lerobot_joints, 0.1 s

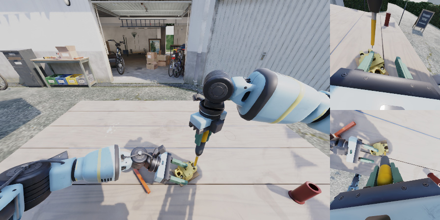R joints 125 34 -85 104 98 -97 42, 482 -137 243, 0 0 -100, 48 -88 0, 31. L joints 90 27 -93 91 -39 29 -86, 447 -83 69, -14 -94 -33, -99 15 -2, 60. Torso joints 396. Base. Camera 206 0 559, 83 0 -56, 0 -100 0
{"right_j1.pos": 125.3, "right_j2.pos": 34.3, "right_j3.pos": -85.5, "right_j4.pos": 104.5, "right_j5.pos": 98.3, "right_j6.pos": -96.9, "right_j7.pos": 42.5, "right_grip.pos": 28, "left_j1.pos": 90.4, "left_j2.pos": 26.7, "left_j3.pos": -93.0, "left_j4.pos": 90.9, "left_j5.pos": -38.7, "left_j6.pos": 29.5, "left_j7.pos": -86.3, "left_grip.pos": 54, "t1.pos": 396.3, "forward.pos": 0.0, "left.pos": 0.0, "turn_left.pos": 0.0}

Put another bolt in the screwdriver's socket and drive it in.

{"right_j1.pos": 123.8, "right_j2.pos": 34.6, "right_j3.pos": -86.1, "right_j4.pos": 104.9, "right_j5.pos": 96.8, "right_j6.pos": -95.8, "right_j7.pos": 42.4, "right_grip.pos": 0, "left_j1.pos": 90.6, "left_j2.pos": 26.5, "left_j3.pos": -93.8, "left_j4.pos": 90.4, "left_j5.pos": -38.8, "left_j6.pos": 29.6, "left_j7.pos": -85.4, "left_grip.pos": 54, "t1.pos": 396.1, "forward.pos": 0.0, "left.pos": 0.1, "turn_left.pos": 0.0}
